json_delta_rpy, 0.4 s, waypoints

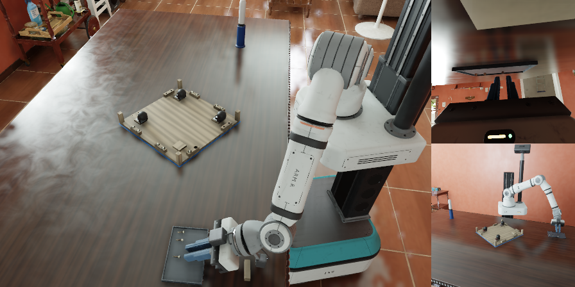R 599 412 33, 84 -21 -51, 24 97 0, 13. Base. Camera 612 829 776, -13 -72 -68, -99 17 0

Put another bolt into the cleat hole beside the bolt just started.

{"arm": {"position": {"x": 3.9, "y": -1.7, "z": -0.6}, "rotation": {"roll": -0.1, "pitch": -0.5, "yaw": -0.5}}}
